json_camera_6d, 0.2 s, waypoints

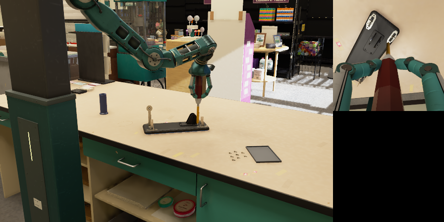R 145 -73 1538, -4 97 25, 25 25 -93, 24, tips 0 -21 151, 18 11 151, -16 9 151. Base. Camera 543, -1 -96 -28
{"arm": {"position": [0.145, -0.073, 1.538], "rotation": [0.967, -0.030, 0.254, 0.253, 0.249, -0.935], "gripper": 0.024, "thumb": [0.000, -0.021, 0.151], "index": [0.018, 0.011, 0.151], "middle": [-0.016, 0.009, 0.151]}, "base": [0.000, 0.000, 0.000]}

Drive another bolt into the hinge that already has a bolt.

{"arm": {"position": [0.146, -0.069, 1.538], "rotation": [0.967, -0.032, 0.254, 0.253, 0.250, -0.934], "gripper": 0.009, "thumb": [-0.001, 0.005, 0.136], "index": [0.002, -0.013, 0.137], "middle": [0.003, -0.013, 0.135]}, "base": [0.000, 0.000, 0.000]}
